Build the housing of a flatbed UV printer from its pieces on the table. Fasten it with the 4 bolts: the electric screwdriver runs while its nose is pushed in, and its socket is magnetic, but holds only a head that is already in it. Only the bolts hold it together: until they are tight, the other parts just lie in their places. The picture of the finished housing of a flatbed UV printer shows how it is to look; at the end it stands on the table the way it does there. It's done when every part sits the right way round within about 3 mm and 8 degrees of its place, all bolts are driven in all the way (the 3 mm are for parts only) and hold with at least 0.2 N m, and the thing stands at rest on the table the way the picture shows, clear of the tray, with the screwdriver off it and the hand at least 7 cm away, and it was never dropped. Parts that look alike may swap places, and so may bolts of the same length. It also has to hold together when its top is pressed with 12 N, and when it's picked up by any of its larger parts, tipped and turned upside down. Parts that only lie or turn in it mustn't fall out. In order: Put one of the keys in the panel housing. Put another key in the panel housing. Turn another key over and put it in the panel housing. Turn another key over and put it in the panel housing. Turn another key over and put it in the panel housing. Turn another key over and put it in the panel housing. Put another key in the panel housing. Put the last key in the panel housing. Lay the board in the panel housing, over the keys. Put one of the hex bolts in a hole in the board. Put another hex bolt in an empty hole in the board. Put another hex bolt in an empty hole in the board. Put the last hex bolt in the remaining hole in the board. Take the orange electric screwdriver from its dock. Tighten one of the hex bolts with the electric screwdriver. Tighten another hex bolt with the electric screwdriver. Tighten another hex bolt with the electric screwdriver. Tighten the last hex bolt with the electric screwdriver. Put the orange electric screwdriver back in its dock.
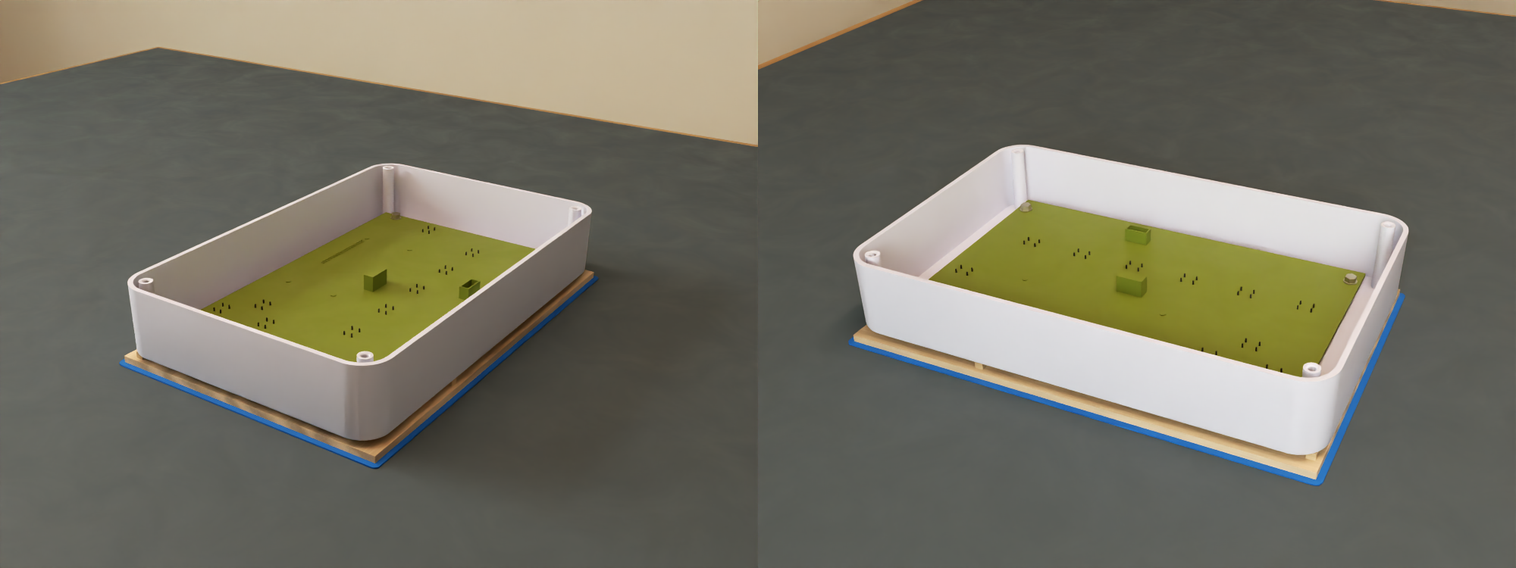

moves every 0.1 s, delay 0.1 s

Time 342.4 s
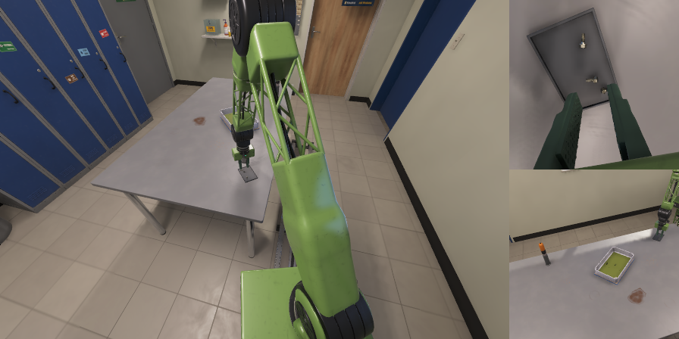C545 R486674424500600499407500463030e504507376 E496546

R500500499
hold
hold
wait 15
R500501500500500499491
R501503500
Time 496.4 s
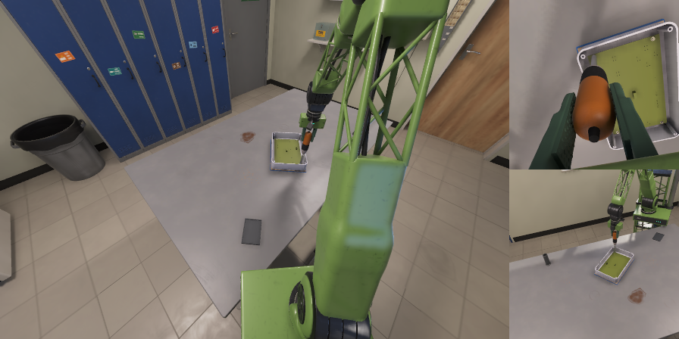C545 R568632431500600499401500511036e558484355 E496546

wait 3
R500501500
R500498500
R500496500
hold
hold
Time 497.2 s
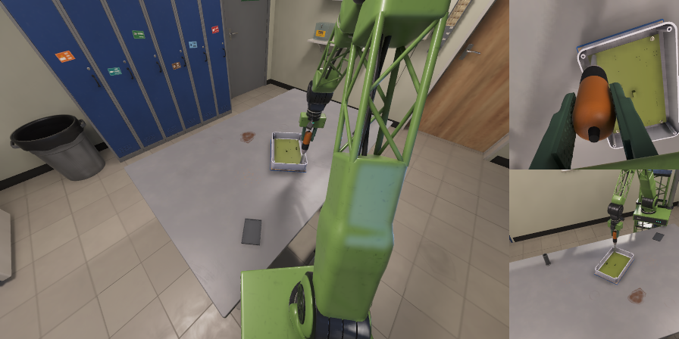C545 R568631431500600499401500511036e558483354 E496546

R500502500
R500504500
R500505500
R501504500
hold
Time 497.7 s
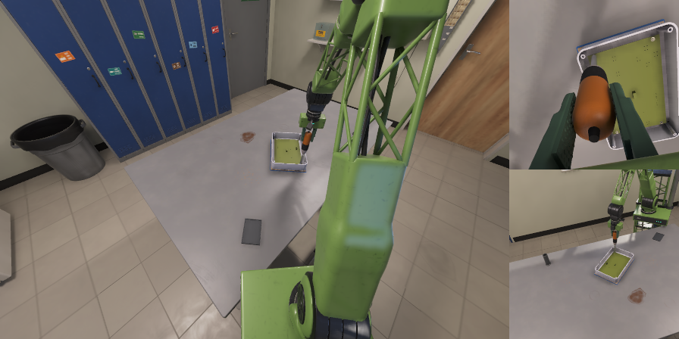C545 R568632431500600499401500510036e558484354 E496546

hold
R500503500
hold
hold
hold
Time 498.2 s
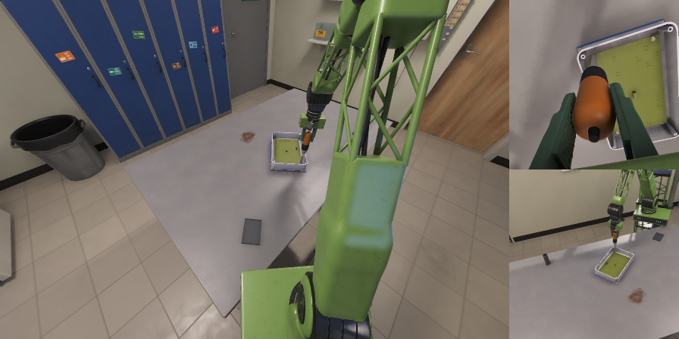C545 R568632431500600499401500511036e558484355 E496546

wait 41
R500502500
R500501500
R500498501
R501495501
R500491500
